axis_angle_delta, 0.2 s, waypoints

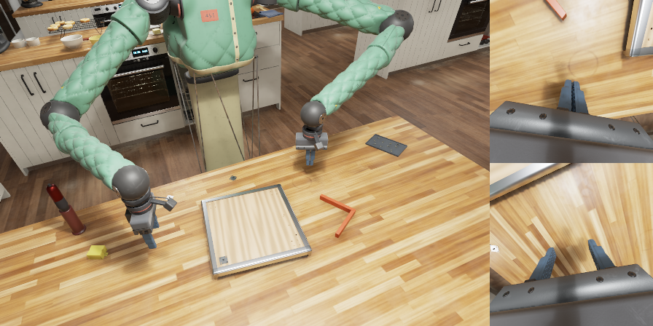R 771 -454 126, 0 1 -100, 97 -25 0, 62. L 637 150 87, 0 1 -100, -47 -88 -1, 3. Base. Camera 1390 -358 821, -74 24 -63, 36 93 -7

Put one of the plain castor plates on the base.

right position: -2.5 -5.0 -0.1; rotation: 0.00 0.02 -1.00 2.5
left position: 0.9 -4.8 -0.1; rotation: -0.01 0.00 -1.00 19.0; gripper: 0.0
base: 0.0 0.0 0.0
